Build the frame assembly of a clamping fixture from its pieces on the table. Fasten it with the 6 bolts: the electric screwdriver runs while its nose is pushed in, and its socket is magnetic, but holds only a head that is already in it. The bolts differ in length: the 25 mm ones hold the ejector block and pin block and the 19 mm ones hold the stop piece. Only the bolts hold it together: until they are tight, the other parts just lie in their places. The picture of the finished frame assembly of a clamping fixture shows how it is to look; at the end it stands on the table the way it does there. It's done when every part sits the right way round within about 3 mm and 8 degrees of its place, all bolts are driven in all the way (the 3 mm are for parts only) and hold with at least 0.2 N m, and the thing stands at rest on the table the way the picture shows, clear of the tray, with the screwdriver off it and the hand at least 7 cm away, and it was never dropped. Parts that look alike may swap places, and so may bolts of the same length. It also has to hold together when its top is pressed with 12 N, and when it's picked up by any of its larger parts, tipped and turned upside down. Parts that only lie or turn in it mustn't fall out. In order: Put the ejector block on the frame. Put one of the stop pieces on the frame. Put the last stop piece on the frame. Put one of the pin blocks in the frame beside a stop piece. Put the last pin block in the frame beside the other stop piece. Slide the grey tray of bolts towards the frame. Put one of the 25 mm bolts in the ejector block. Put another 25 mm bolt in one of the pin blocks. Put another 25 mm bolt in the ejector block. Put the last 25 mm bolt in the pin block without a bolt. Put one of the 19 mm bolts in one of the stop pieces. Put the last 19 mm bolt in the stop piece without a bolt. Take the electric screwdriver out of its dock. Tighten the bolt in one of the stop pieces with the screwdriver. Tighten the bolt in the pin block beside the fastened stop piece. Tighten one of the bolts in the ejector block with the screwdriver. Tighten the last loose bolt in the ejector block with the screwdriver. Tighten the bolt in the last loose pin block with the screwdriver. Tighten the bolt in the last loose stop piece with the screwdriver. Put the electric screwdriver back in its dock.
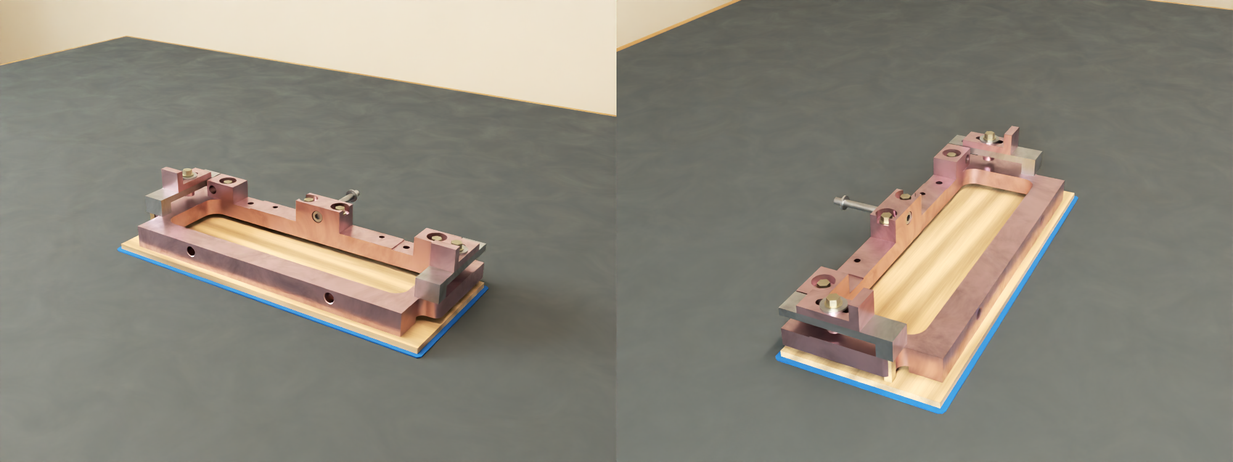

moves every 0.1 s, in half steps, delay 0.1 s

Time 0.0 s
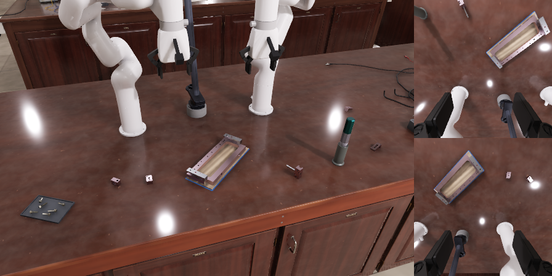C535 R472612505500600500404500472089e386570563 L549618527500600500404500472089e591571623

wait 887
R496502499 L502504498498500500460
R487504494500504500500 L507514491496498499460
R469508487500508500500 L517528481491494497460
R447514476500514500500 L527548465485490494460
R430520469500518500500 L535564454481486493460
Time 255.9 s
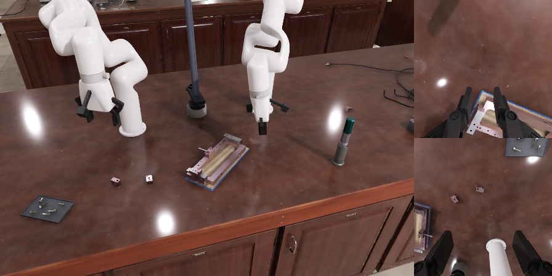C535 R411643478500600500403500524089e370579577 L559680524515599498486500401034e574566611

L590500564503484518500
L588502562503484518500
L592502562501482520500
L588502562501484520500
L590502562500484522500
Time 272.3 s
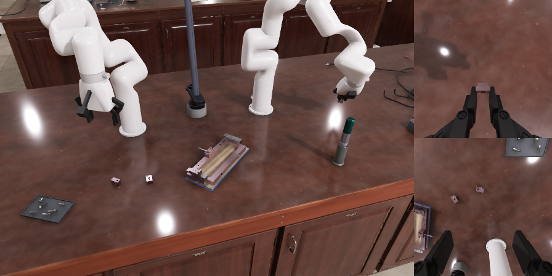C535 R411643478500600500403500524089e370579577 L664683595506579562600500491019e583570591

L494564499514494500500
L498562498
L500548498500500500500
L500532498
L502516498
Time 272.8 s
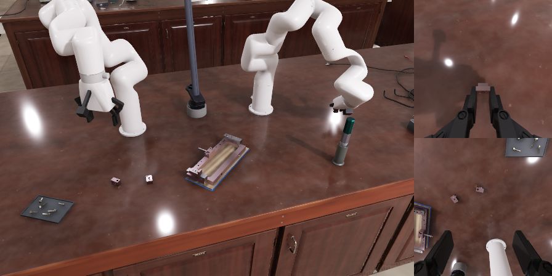C535 R411643478500600500403500524089e370579577 L662698594502569573600500497019e587581569

hold
L502504498
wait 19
L502504498498502498515
hold
hold
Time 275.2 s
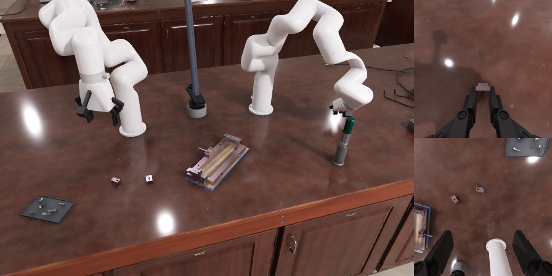C535 R411643478500600500403500524089e370579577 L662699594502568573600500497019e588582568

L500502500498500500500
hold
hold
hold
hold
hold
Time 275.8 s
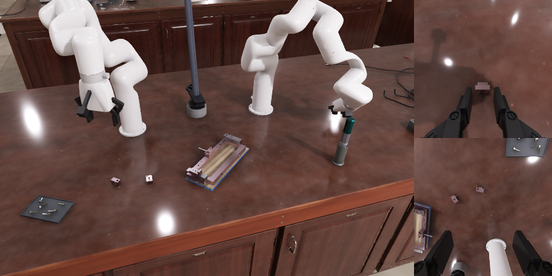C535 R411643478500600500403500524089e370579577 L662700593503569572600500496035e588582568

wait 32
L500494500
L500482500
L500460502494500501500
L498438502484500501500
L501434506468500501500
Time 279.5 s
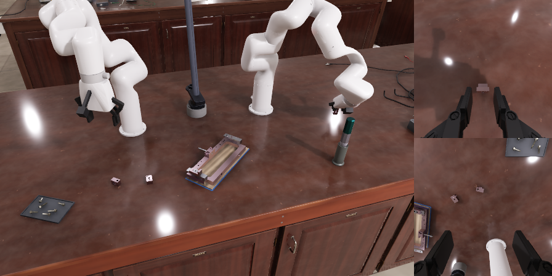C535 R411643478500600500403500524089e371579577 L662694594503571570600500496035e586579572

L499454508454500502500
L498478513445498501500
L498492511440498502500
L499498508438500502500
L500500510438500502500e480504619
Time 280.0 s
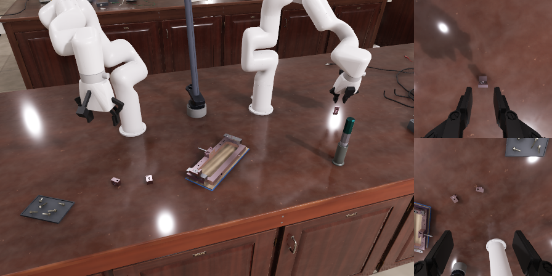C535 R411643478500600500403500524089e370579577 L662685595501595531600500497035e581567607

L502500510440500502500
L502500512440498502500
L502500510437500501500e484536620
L502498512437500501500
L499500508440500502500
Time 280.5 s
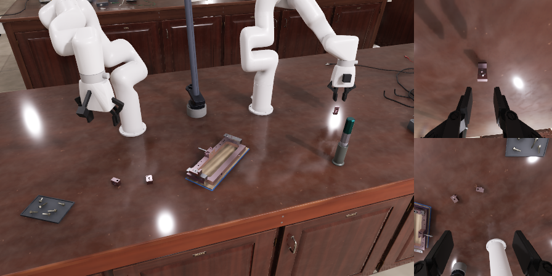C535 R411643478500600500403500524089e371579577 L662685598500597476600499497035e576572637

L500498510440498502500
L500498510438498502500
L499500508440500502500
L502512510443500501500
L502532510449500500500
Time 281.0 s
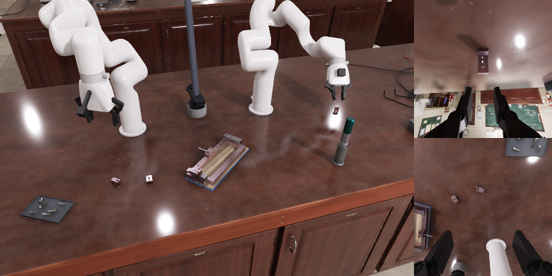C535 R411643478500600500403500524089e371579577 L662685600498570429600500497035e572593667

L501544506465500500500
L498544502482500501500
L500528502
hold
L502502500
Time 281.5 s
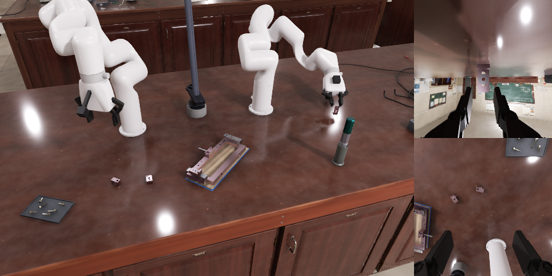C535 R411643478500600500403500524089e371579577 L662694602498553415600500497035e574611679

hold
L500500500
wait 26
L500504500
L500510500
L500520500500500502500
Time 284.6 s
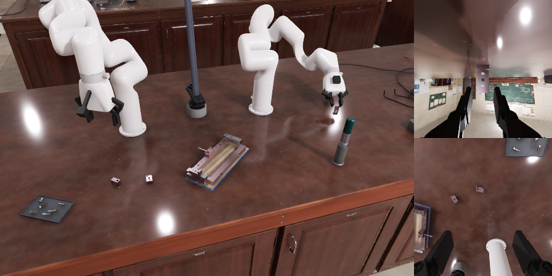C535 R411643478500600500403500524089e370579577 L662694602498553415600500497035e574611679

L500530500498502502500
L500532498
L500528500
L502516498
hold
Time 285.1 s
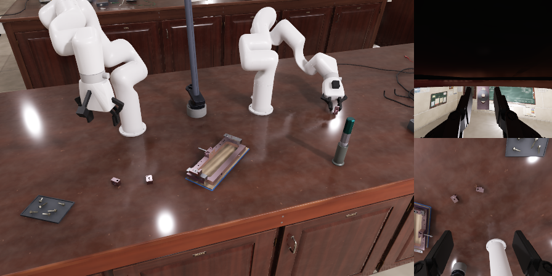C535 R411643478500600500403500524089e370579577 L662701601497552415600501496035e577615680

L500502500
L500500500500500500465
hold
hold
hold
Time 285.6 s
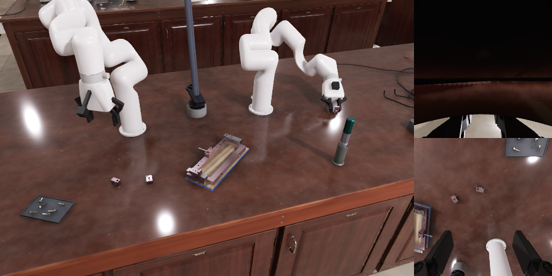C535 R411643478500600500403500524089e370579577 L662702601497552415600501497026e578615680

hold
hold
hold
hold
hold
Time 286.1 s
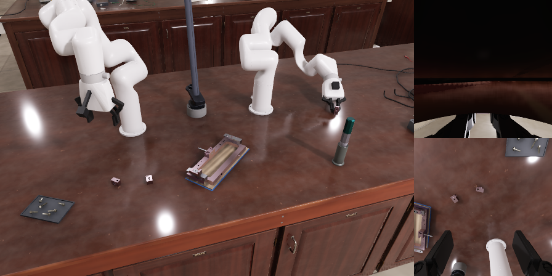C535 R411643478500600500403500524089e370579577 L662702601497552415600501497019e578615680

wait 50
L500496500
L500484500
L498462500502500500500
L494434499502502500500
L483418493504508499500
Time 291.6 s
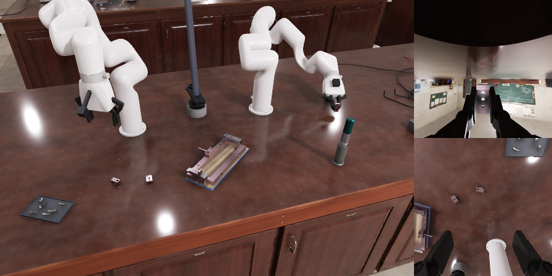C535 R411643478500600500403500524089e370579577 L662697601497553415600500497019e576613679

L463414484512516500500
L438424470518528499500
L416452459526538496500
L403480456530542495500
L398496450529544493500
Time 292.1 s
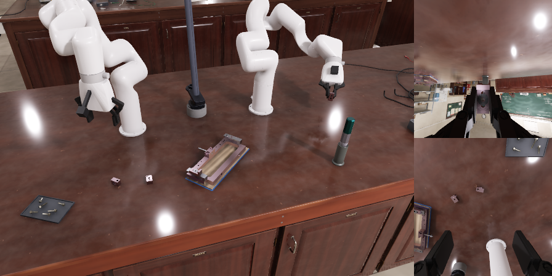C535 R411643478500600500403500524089e370579577 L647679595481566428597500475019e566598672

L403504452529544489500
L400506450528546485500
L403504452528544483500
L402502450527544481500
L402500450525544480500
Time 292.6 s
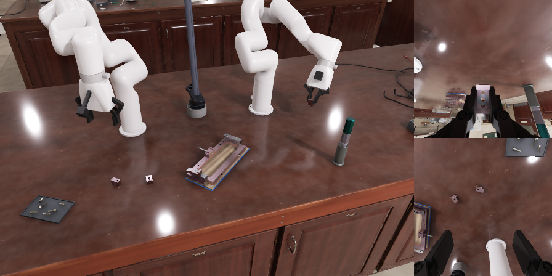C535 R411643478500600500403500524089e370579577 L621680581468586459579501439019e559590664

L401498454523544478500
L399498456520544476500
L401498456518544475500
L401498454514544473500
L405500451511544472500
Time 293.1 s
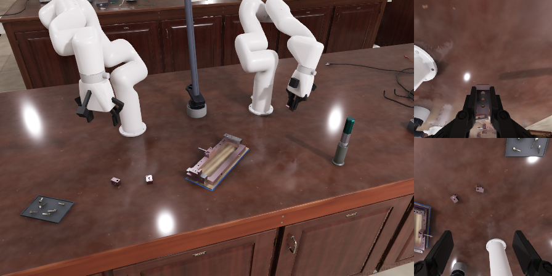C535 R411643478500600500403500524089e371579577 L595679569479597490548501413019e559594668

L404500449509544472500
L404500449507544472500
L402498446505546471500
L400498446503546471500
L402498446499544472500
